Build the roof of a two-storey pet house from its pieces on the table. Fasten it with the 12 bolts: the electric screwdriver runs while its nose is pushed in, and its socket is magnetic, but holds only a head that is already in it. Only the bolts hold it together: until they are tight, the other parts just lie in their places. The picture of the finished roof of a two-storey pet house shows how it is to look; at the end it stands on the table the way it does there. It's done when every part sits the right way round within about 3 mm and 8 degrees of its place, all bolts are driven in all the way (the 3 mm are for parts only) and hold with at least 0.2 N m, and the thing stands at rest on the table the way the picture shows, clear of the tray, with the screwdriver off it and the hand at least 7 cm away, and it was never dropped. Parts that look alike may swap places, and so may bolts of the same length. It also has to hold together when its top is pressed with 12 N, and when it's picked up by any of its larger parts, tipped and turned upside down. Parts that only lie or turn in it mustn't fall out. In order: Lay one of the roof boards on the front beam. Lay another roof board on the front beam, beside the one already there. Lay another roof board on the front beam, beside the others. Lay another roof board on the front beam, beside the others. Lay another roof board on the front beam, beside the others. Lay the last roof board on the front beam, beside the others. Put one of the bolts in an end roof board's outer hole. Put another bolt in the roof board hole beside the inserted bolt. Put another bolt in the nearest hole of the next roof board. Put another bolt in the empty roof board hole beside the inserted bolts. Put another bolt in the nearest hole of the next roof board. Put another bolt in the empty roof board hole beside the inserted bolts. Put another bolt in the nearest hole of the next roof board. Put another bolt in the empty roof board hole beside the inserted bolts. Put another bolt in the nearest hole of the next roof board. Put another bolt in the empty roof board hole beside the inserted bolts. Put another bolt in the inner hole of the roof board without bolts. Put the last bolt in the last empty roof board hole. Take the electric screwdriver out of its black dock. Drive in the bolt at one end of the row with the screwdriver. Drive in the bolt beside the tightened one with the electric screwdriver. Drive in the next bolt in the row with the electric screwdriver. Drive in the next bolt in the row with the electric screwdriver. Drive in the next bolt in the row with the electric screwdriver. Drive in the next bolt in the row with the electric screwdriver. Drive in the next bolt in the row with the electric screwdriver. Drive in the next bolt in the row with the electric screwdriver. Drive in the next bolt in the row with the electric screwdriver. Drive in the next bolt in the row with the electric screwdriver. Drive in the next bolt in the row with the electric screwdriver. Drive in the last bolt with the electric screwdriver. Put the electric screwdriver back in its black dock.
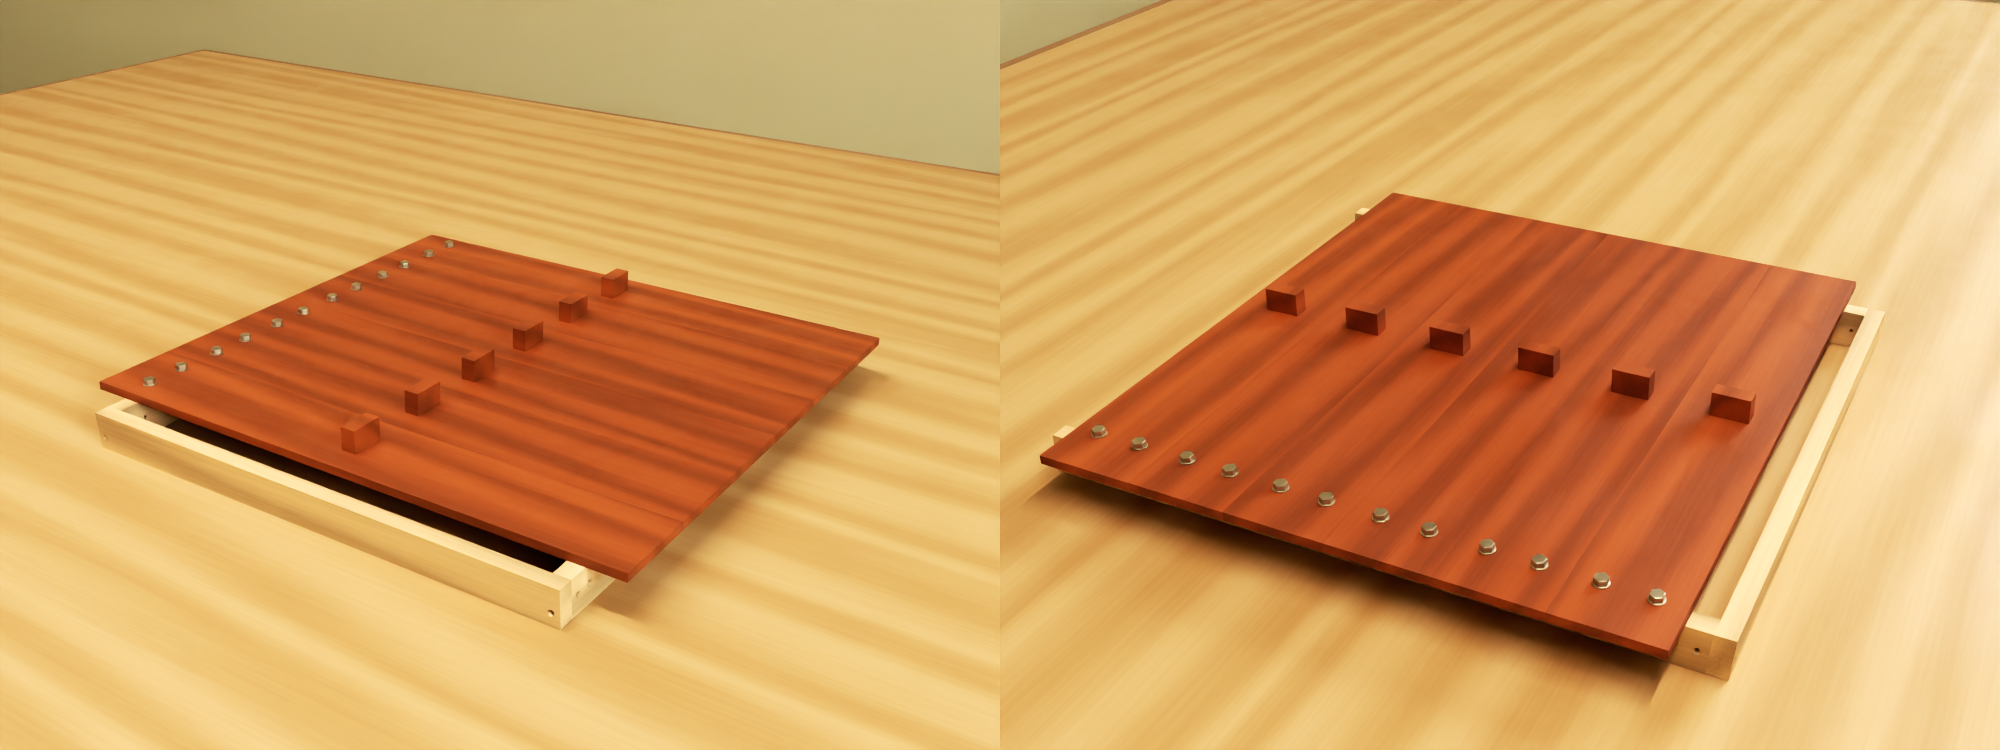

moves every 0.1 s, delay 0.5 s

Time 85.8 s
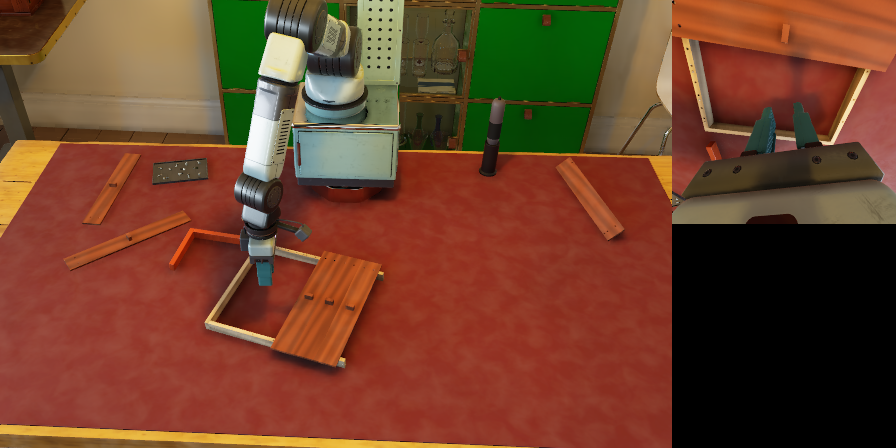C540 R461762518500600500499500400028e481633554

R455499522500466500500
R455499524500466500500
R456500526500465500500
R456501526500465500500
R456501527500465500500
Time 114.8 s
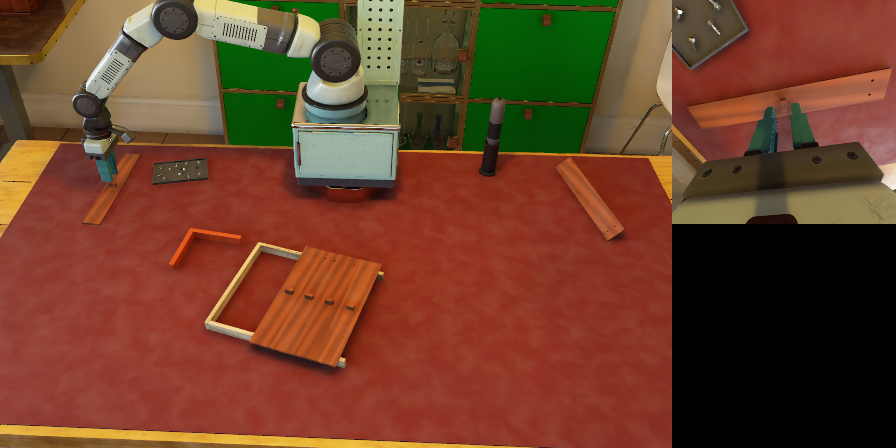C540 R349771622499600500487500401017e410657623

R501503500
hold
hold
R500500500501500500483
hold
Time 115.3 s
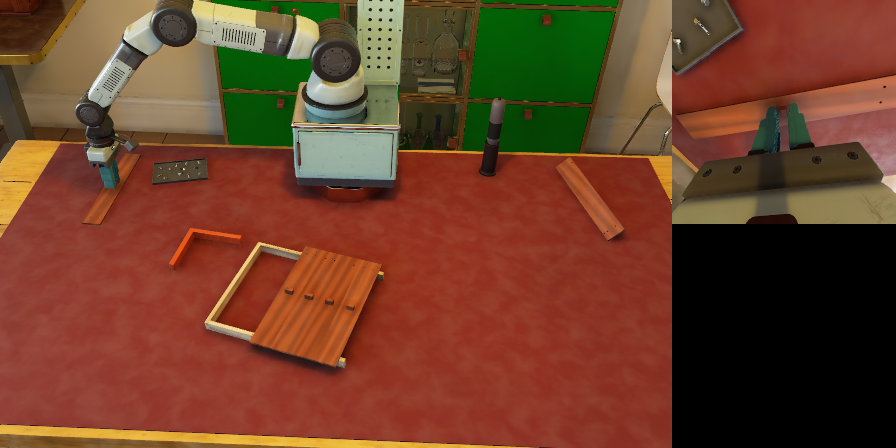C540 R350777622499600500487500401017e409661623

hold
hold
hold
hold
hold
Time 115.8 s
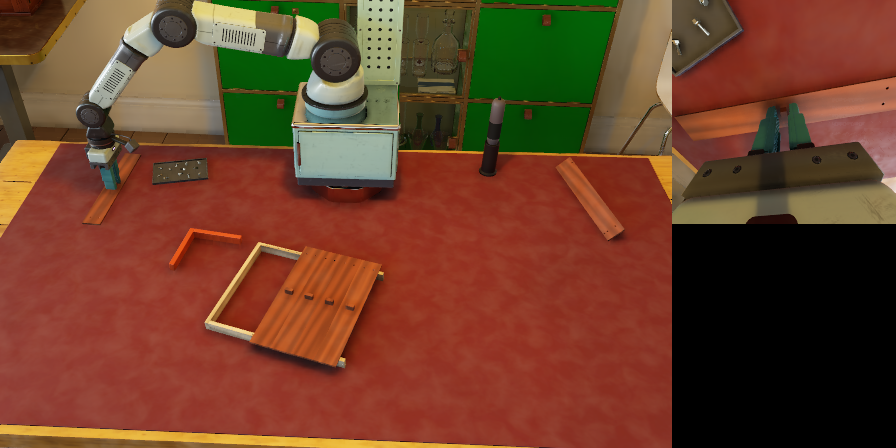C540 R350777622499600500487500401015e409662623

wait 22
R500495499
R501486498500499500500
R507480490500497500500
R517479478500494499500
R525482467500489499500e511471487
R529487461500482500500
R530492459500476500500
R527495461500474499500
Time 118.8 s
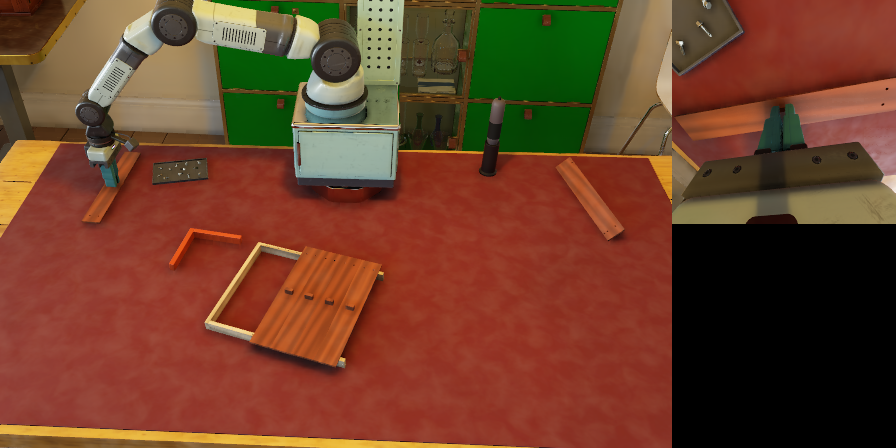C540 R350776622499600500488500401007e410659622

R527497463499473499500
R527498466499472500500
R528498466500472500500
R528498466500472500500
R528498467500472500500
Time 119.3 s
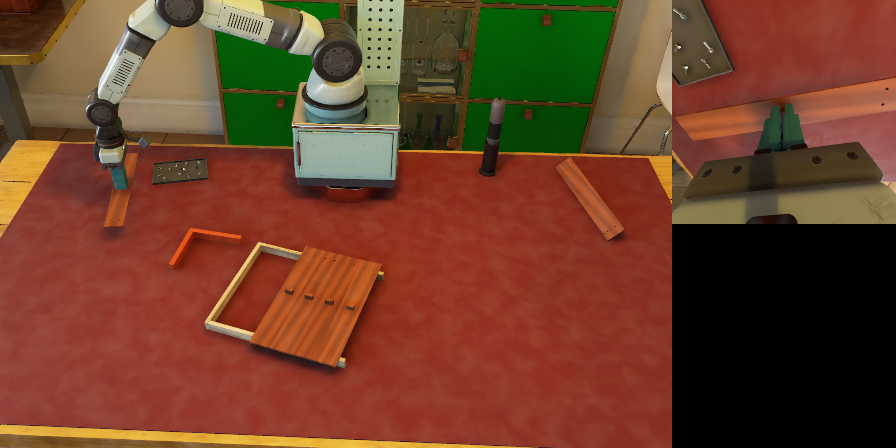C540 R361767607499600501509501400007e415646615

R528497469500473499500
R530497469500472499500
R530497469500472500500
R530497469500472500500
R532497468499472500500
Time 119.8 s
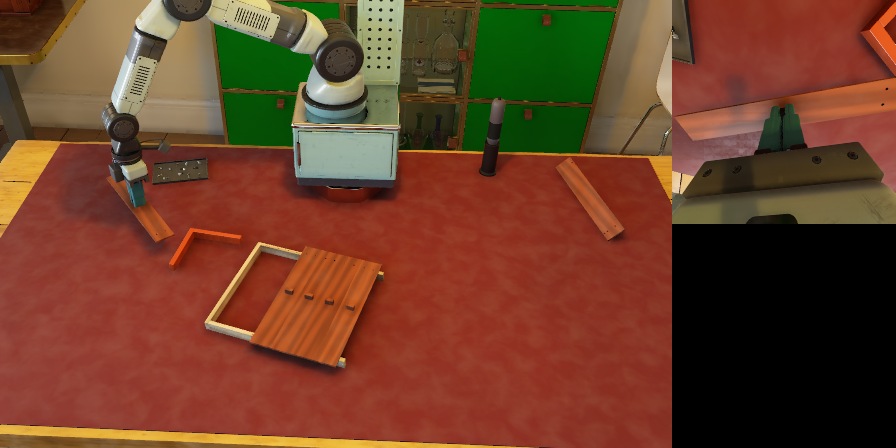C540 R378765586499600500562500421007e420640607

R531496471499473500500
R532497471500472499500
R532498472500472499500
R533497473500472500500
R533496474500472500500
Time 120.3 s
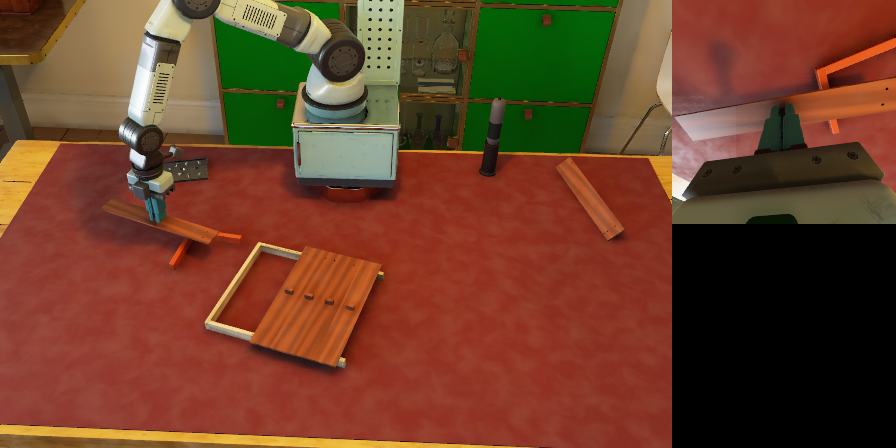C540 R392764571499600500591501458007e426636598

R533496473500472500500
R534497474500472500500
R535497474500472500500
R535497475500472499500
R536498476500472499500
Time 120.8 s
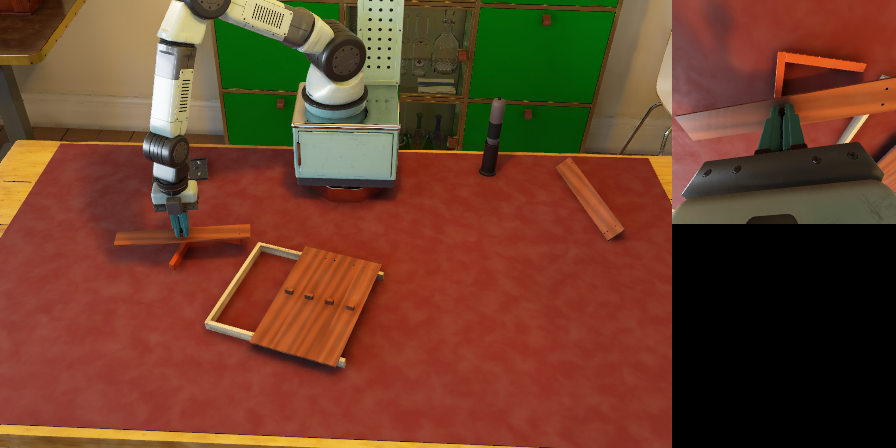C540 R409762556500600499600500508007e432633590

R536499477500472500500
R539500474500472500500
R542501473500475500500e513506481
R543503473500479500500
R538507477500485500500
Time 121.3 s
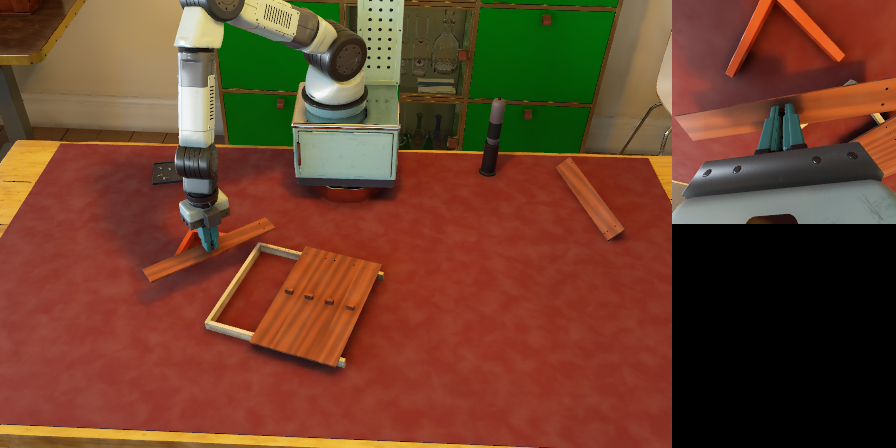C540 R430760541500600499579500561007e439631582

R532512481500491500500
R522514487
R511516494
R502512498
hold
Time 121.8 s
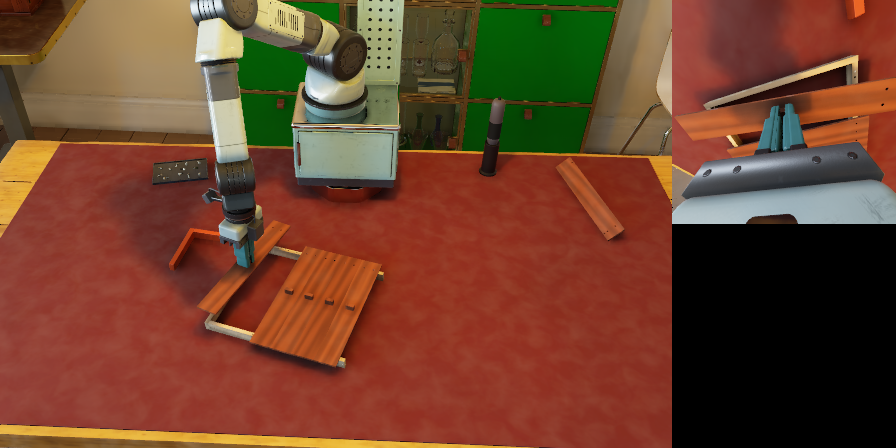C540 R449760529500600500545500589007e446634572

R500501500500499500500
hold
hold
hold
hold
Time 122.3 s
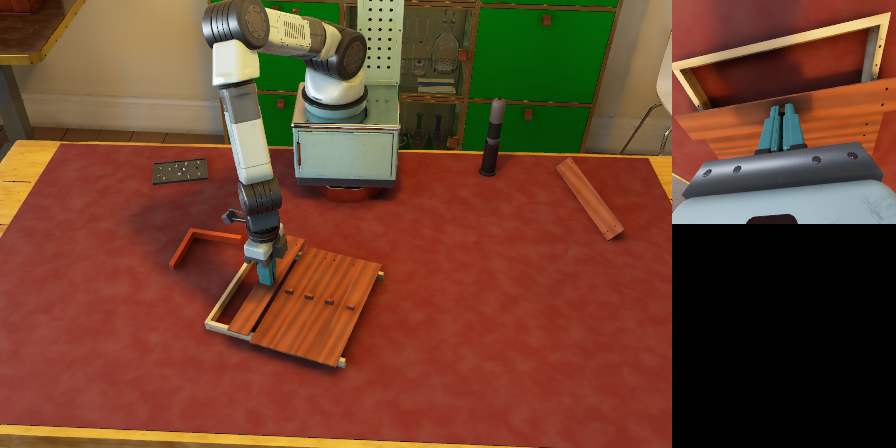C540 R461768522500600500535500594007e452639563

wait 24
R500501500
R499504500
R498507500
R499507500499500500500
R500506500
R501504500
R501502500
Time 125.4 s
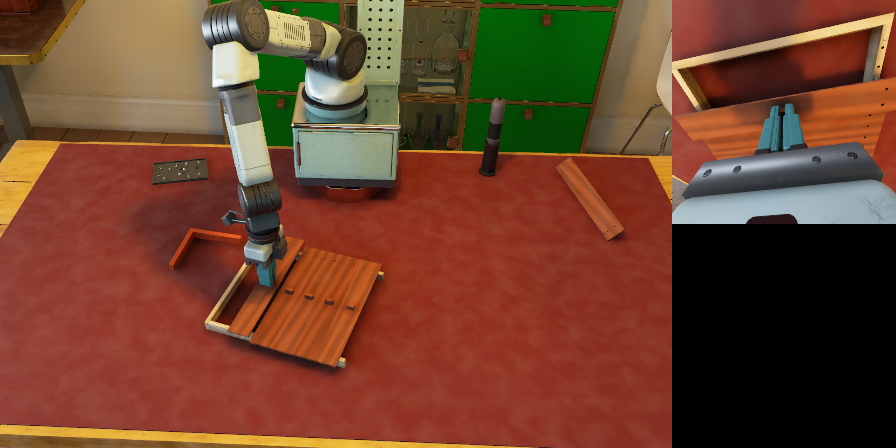C540 R461768522500600500534500594007e451640563

R502501499
hold
R501501500
R500501500
R500502500
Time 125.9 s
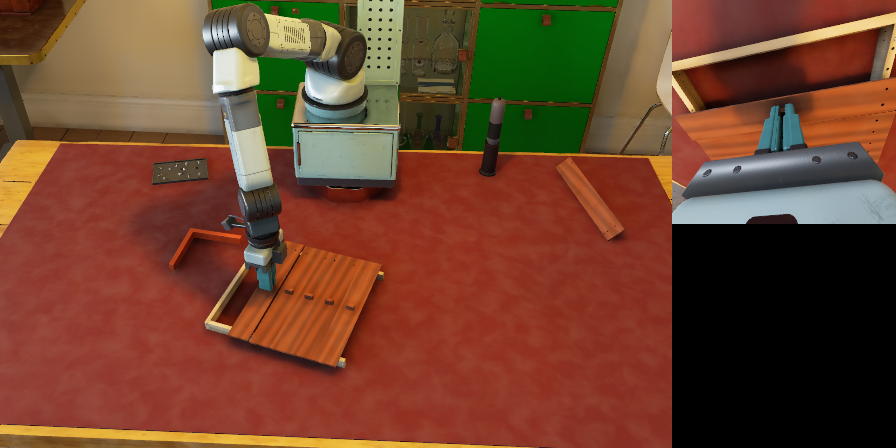C540 R461771522500600499534501594007e452642561

R499502500
hold
hold
hold
hold
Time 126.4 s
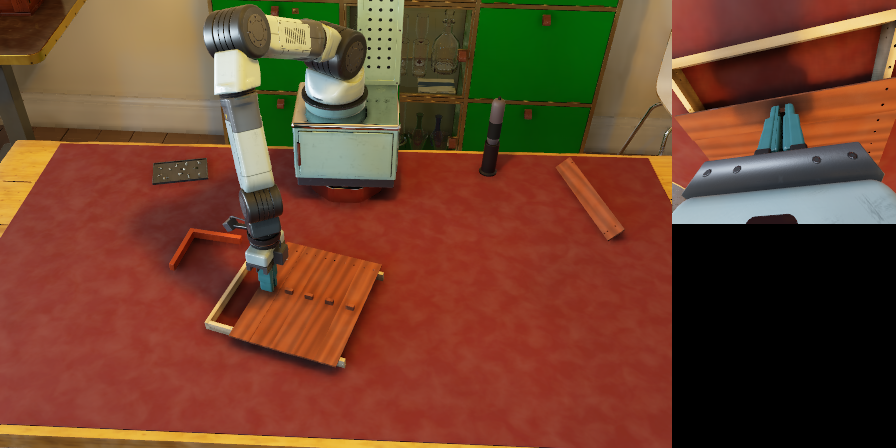C540 R461772522500600499534501594007e452642561

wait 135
R500502500500500500514
R500502500500500500513
hold
R500500499
R500499499500500500524
R501492500
R503483501
R513480502
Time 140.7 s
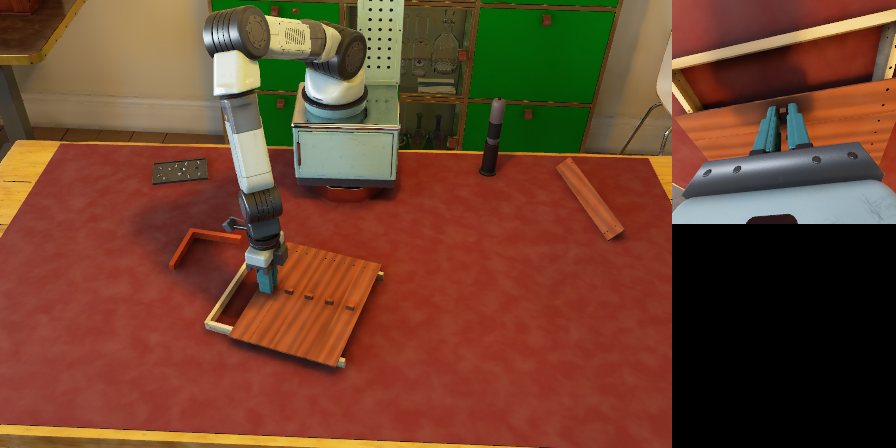C540 R461772522500600499534501594015e452643560

R527482505500501500500
R541486507500502500500
R549490509500503500500
R553494511500505500500
R554495513501506500500
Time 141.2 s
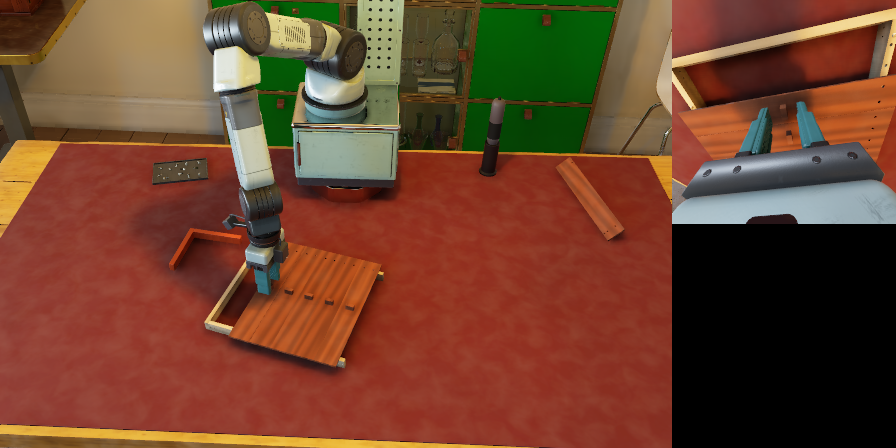C540 R462769522500600499534501594043e452640562

R554497514501507500500
R554498513500508500500
R555499513500509500500
R555498513500510500500
R554498514500509500500
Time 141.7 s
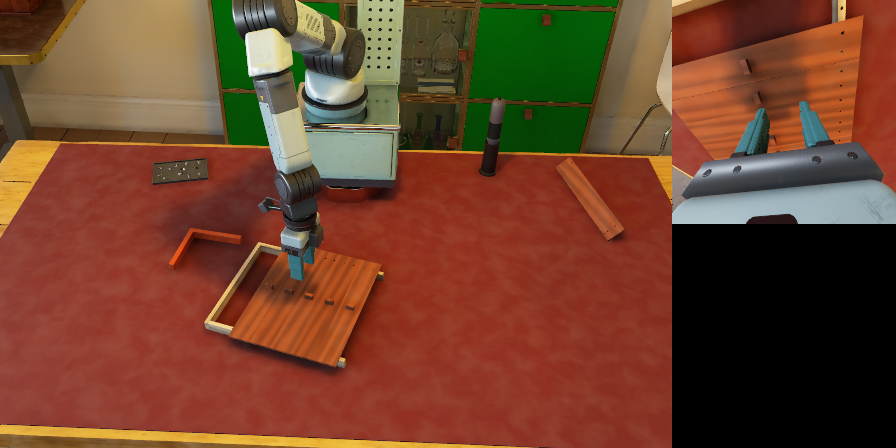C540 R480763525500600499537501593044e469631559

R553498514500509499500
R553499516500509499500
R551500518500509500500
R554501519500509500500
R553501519500509500500
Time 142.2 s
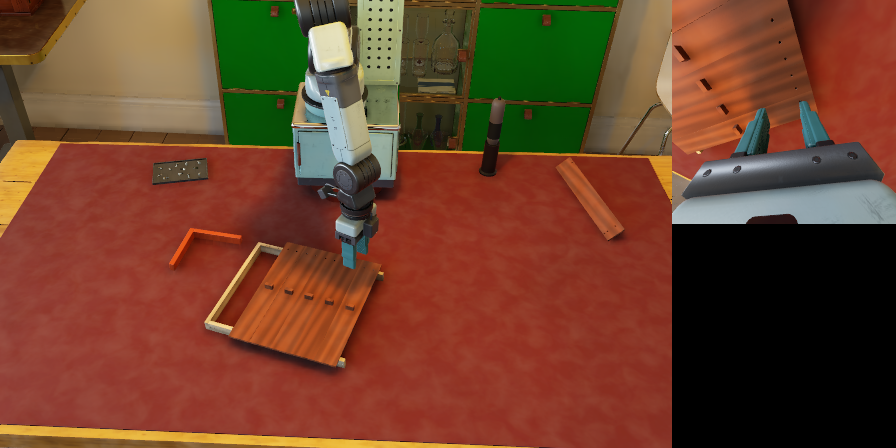C540 R512761533500600499553500585044e496626557

R553501520500509500500
R553499520500509500500e534503513
R552498519500509500500
R553497519500509499500
R552498520500509499500
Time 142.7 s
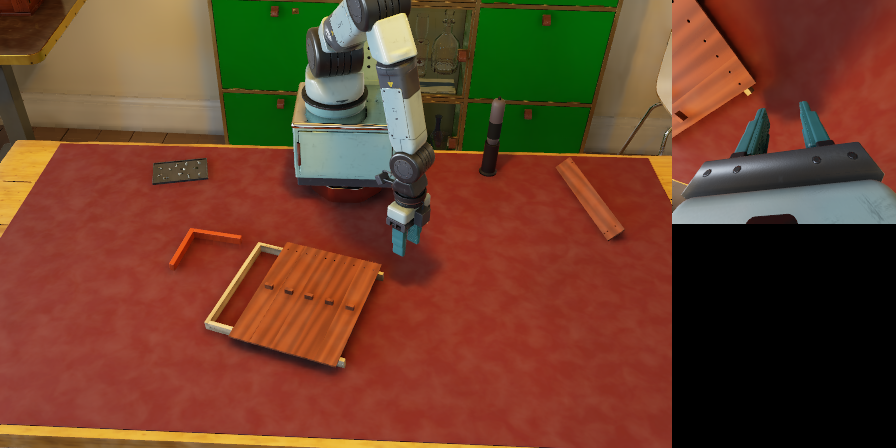C540 R538761542500600499565500576044e521625561

R553498522501509500500
R551499521500509500500
R552500521500509499500
R552501521500509499500
R552500522500509500500
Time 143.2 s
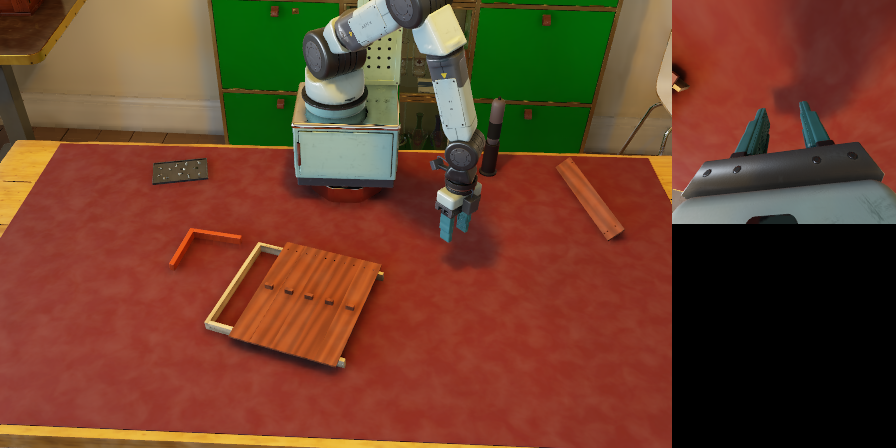C540 R566761552500600499577500564044e540627570

R552499523500509500500
R550498521500509500500
R551498523500510500500
R549498524500510499500
R548499525500509499500
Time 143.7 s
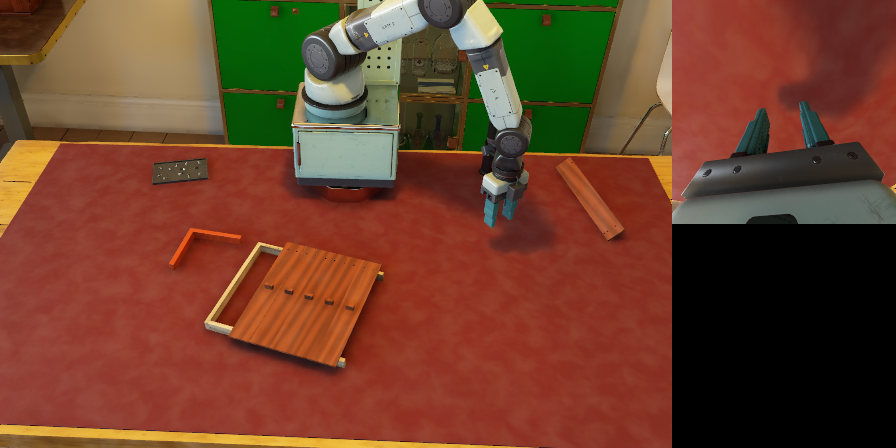C540 R593760564501600500587499550044e556632580

R548501525500508500500
R548501525500507500500
R548501525500507499500
R546502523500505499500
R544505522500504500500
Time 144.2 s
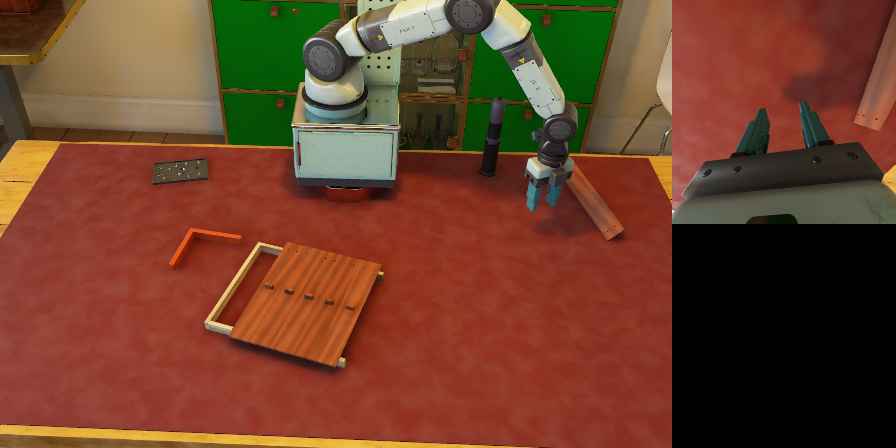C540 R623759578500600500595500532044e570640592

R538508520
R531511518
R520513511499501499500
R510514506
R504510502
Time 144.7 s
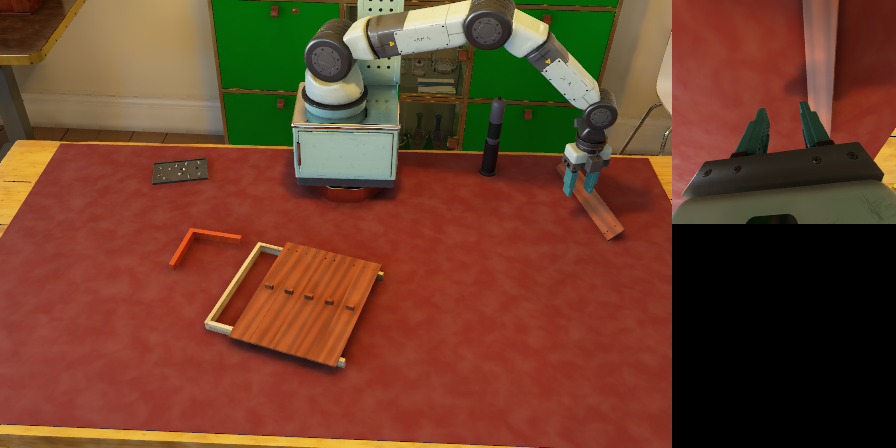C540 R649760591500600501598499519044e582656603

R502503500
R501500500
hold
hold
hold
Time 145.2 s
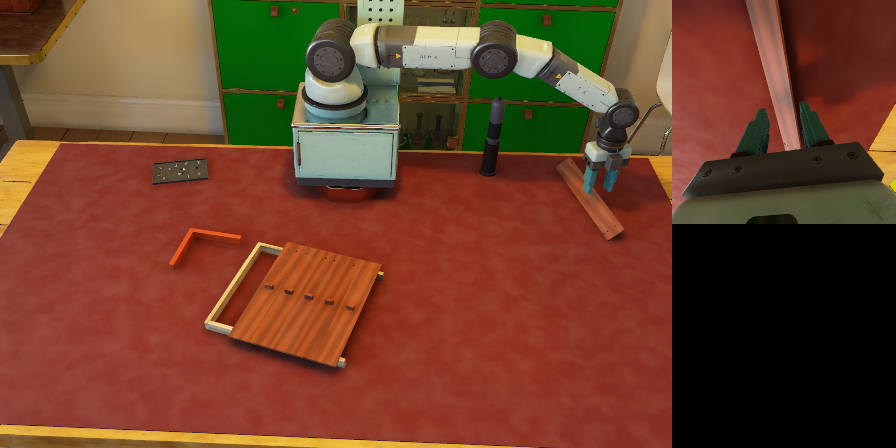C540 R662766599500600500599500516044e588676610

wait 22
R500501500
R499504500
R499508500
R499513500
R500516500
R500517500
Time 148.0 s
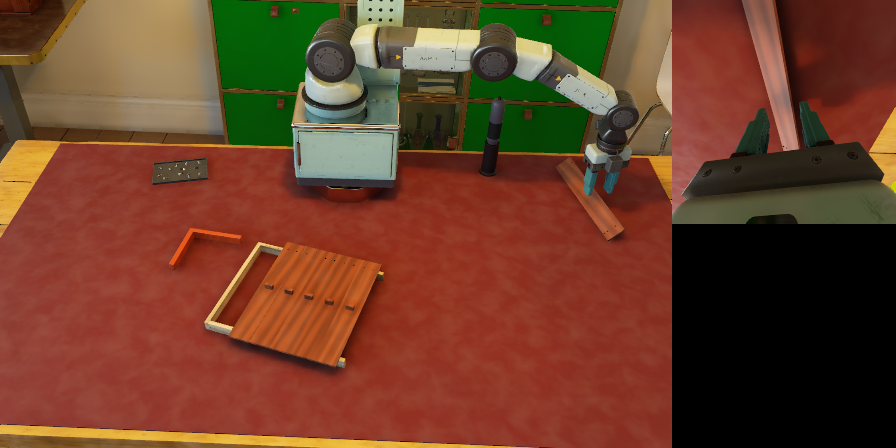C540 R663766599501600500599500517044e588677610

R500516500500499500497
R501511500
R500507501500500500507
R500502500500500500515
hold
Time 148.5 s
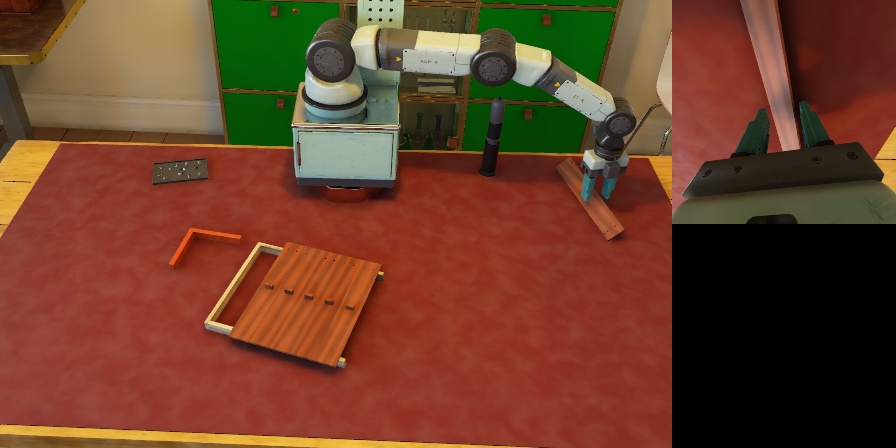C540 R662771599500600500599500516044e588681610

R500500500500500500486
R500500500500500500460
R500500500500500500460
R500500500500500500460
R500501500
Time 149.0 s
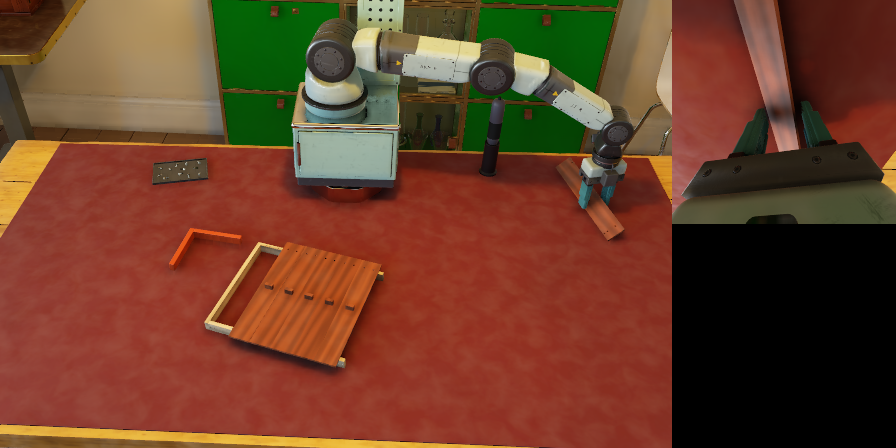C540 R662777599500600500599500517055e588686610

hold
R501506501
R501505501
R501505501501500498500
R502504501
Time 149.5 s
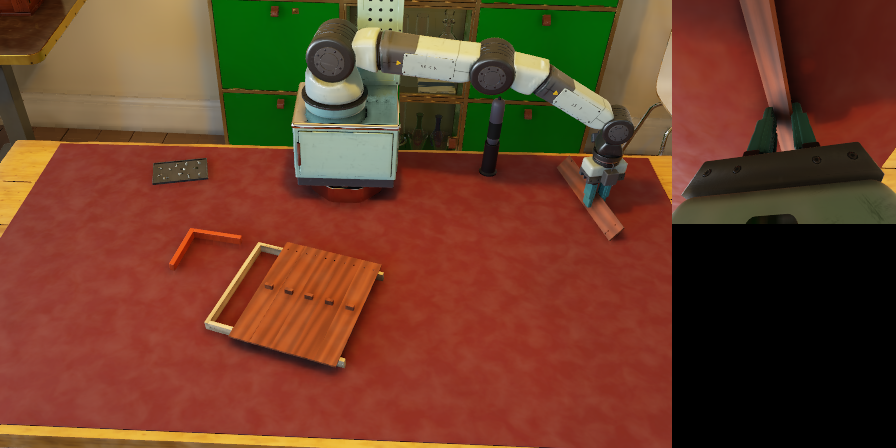C540 R662776599500600500598500517024e588685610

R502503501
R502502501
hold
R501505501
R501504501
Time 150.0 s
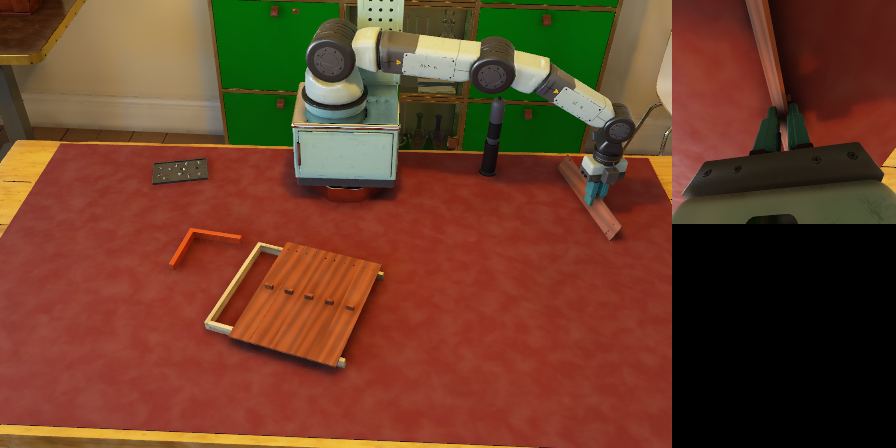C540 R662775599499600500599501517015e588684610

R501503501
R501502501
R501501502
R501500502
R501499501
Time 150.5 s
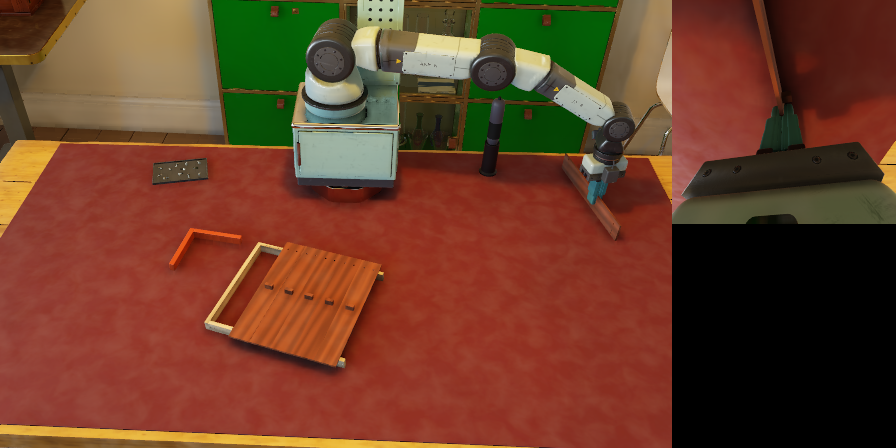C540 R662774599500600500599500517004e588683610

hold
R501498500
hold
hold
hold
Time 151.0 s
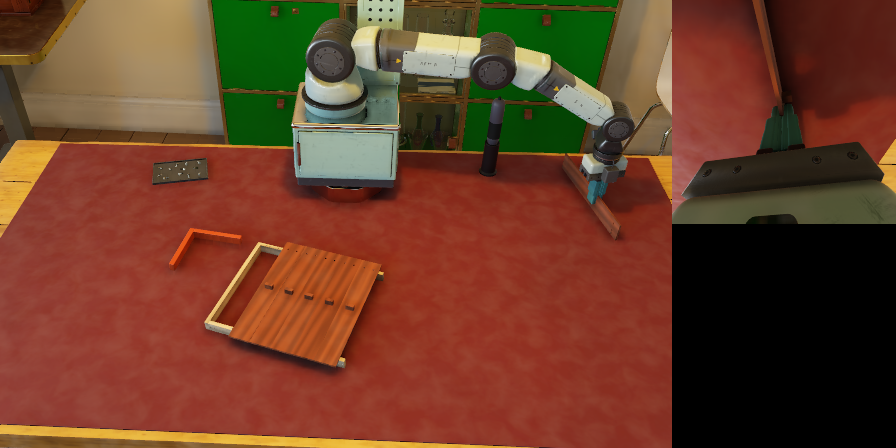C540 R662774599501600500599499517004e588682610

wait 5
R499500499501500495500
R498500499502500488500
R496499499503500483500
R495500499503500482500
R495500499503500481500
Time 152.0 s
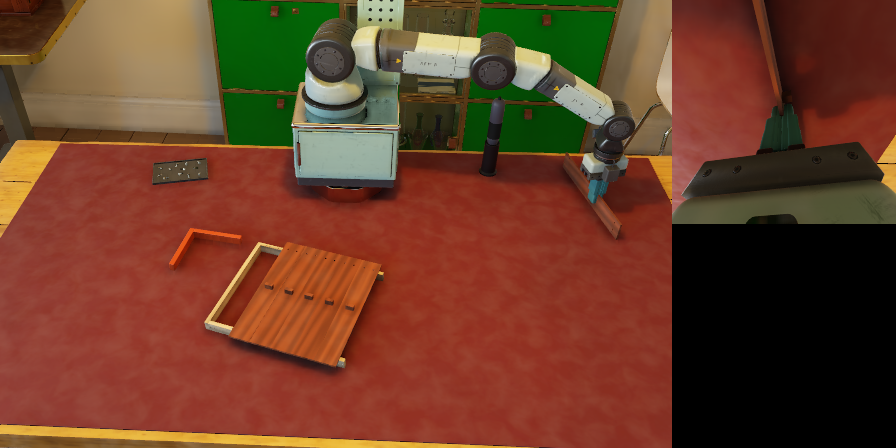C540 R662773599501600501599499517004e588682610

R496500500503500481500
R496500500503500482500
R497501499503500481516
R498501499503500486500
hold
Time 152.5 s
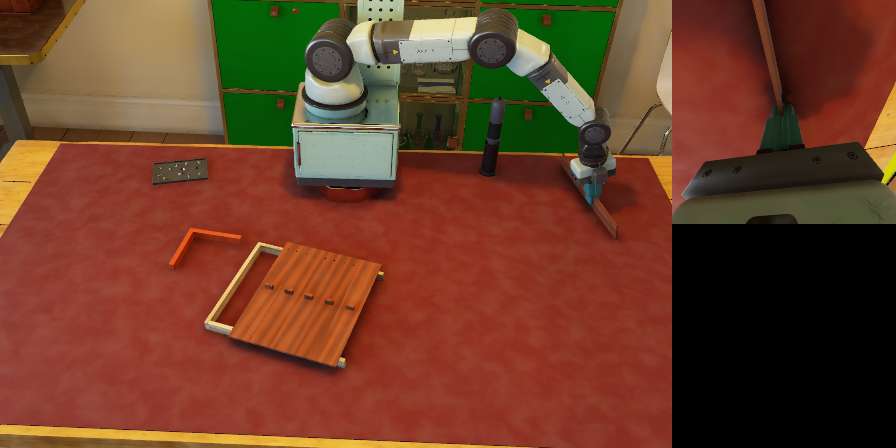C540 R661773599525597504595474517004e585665604

hold
R500500500500500500512
R499501500
R497501499
R494502499
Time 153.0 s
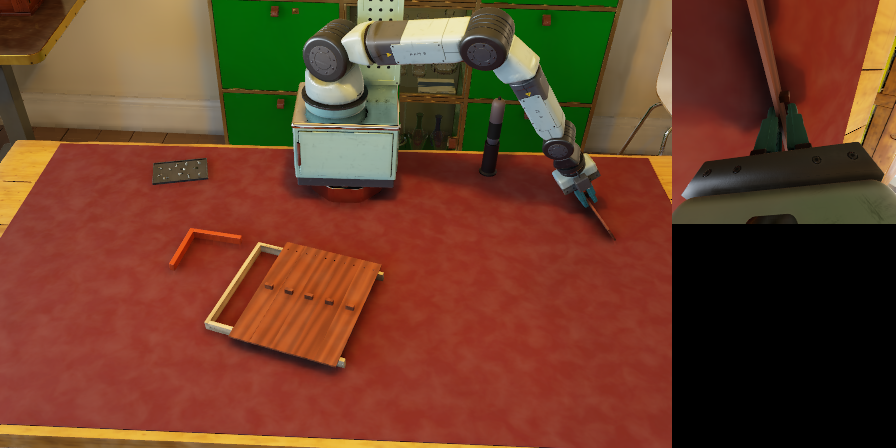C540 R659773598552585509584448514013e578659591

R491503499
R489504499
R490502498
R492500499
R494500499
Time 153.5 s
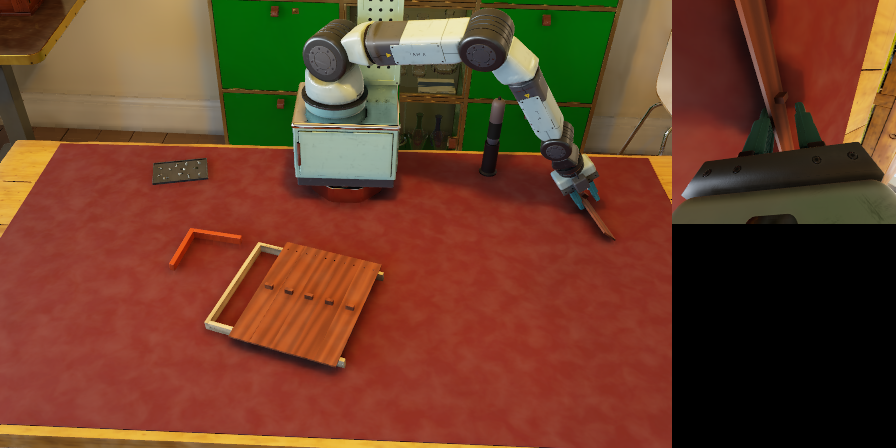C540 R658774598552585509584447514032e578660590

R496500499
R498500499
hold
hold
hold
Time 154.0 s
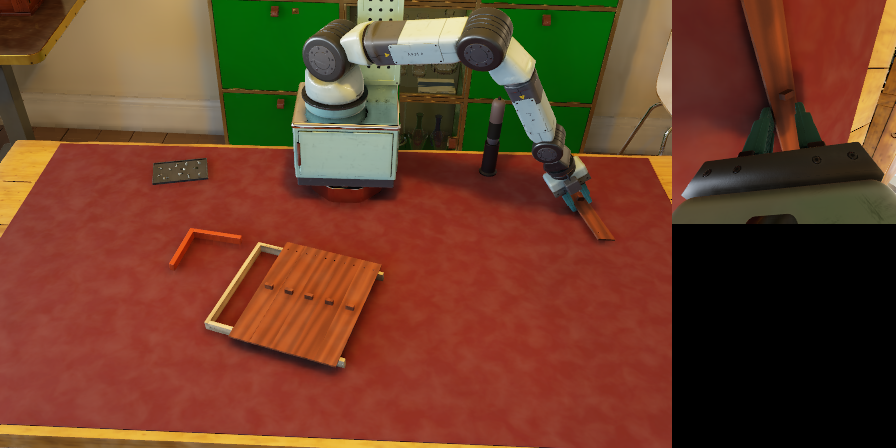C540 R653775598552585509584447514032e576658588

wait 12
R500500500500500500496
R500494500
R500486500500502500500
R500485499500511504500
R500490500500523509500
R502493501500530511500
R502496501501533511500
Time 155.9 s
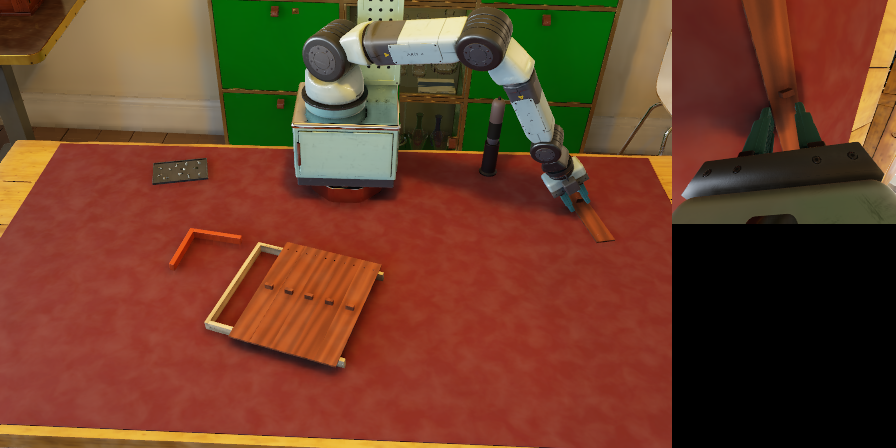C540 R652775597552585509584447514032e576658587

R503496503503534511500
R502497504504534511500e511515554
R502497506505534511500
R501498506506533510500
R502498507507533509500
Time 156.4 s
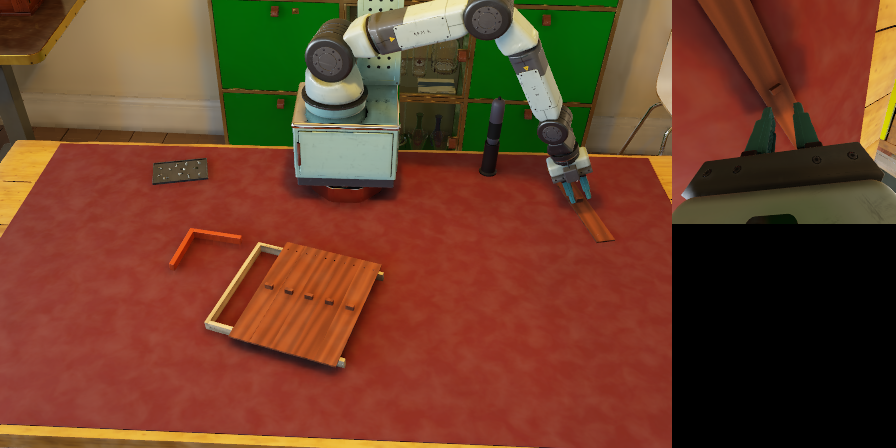C540 R653769597542591493589458484028e580650606

R502498507509533508500
R502499507510533506500
R503500507510533505500
R503504507509527503500
R502508504506518502500
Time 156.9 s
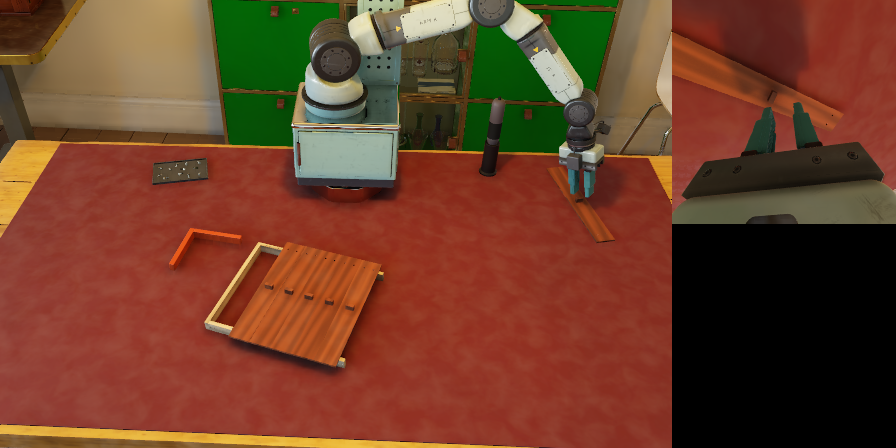C540 R654768600516598485568478430028e586657632

R501508502504510501500
hold
hold
hold
R500500500
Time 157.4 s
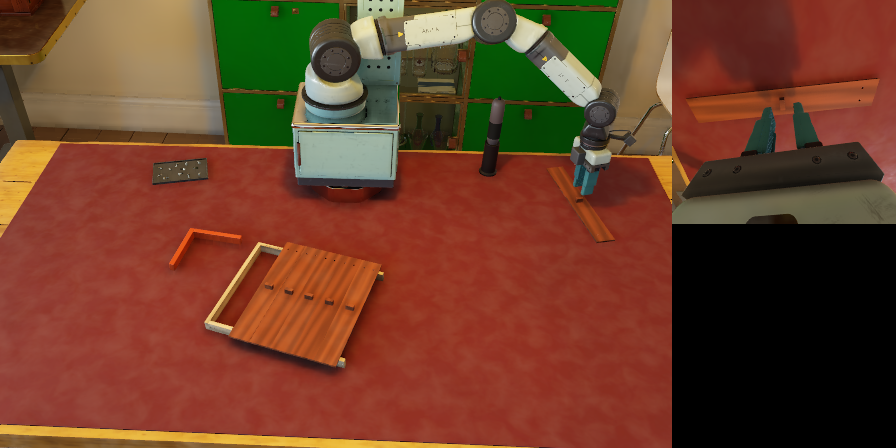C540 R655768603502600497525497403028e588668630

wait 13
R500503500500500500489
R500508500
R499513499
R499513499
R500511500
R500509501
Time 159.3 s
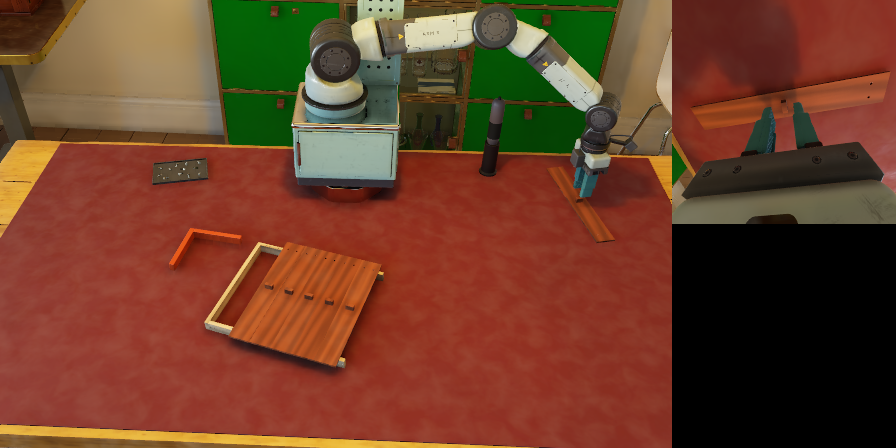C540 R655770604501600501517500401028e589670629

R500506501
R501504500
hold
R500501500
R500500500500500500483
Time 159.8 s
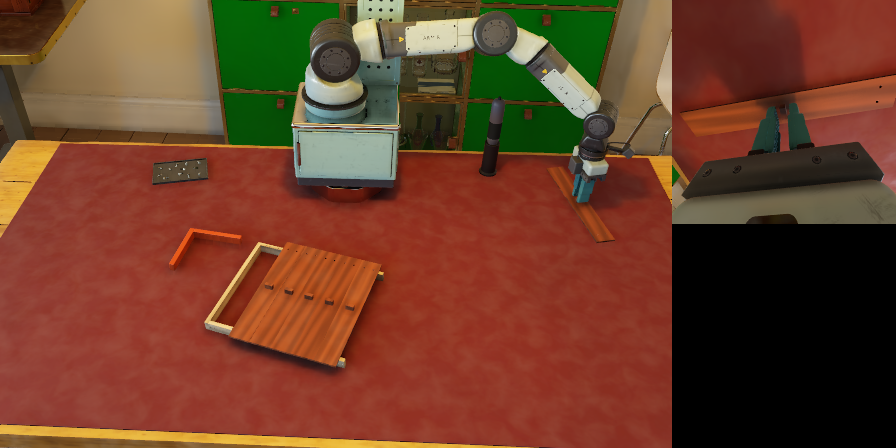C540 R655775603501600501517500401017e589674628

hold
hold
hold
hold
hold
hold
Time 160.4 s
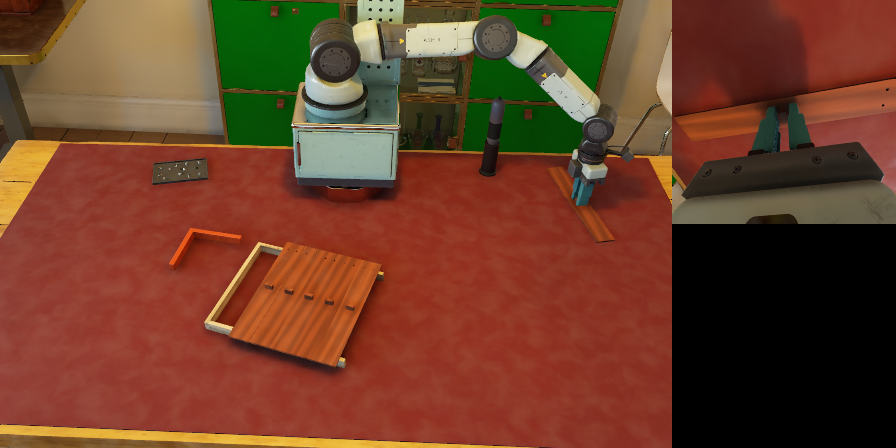C540 R655777604501600501516500401017e589676628

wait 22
R498494499
R495486497
R486482489500499500500
R475484480499497501500
R466485472500495501500
R461488469500492500500
R457491466500489500500
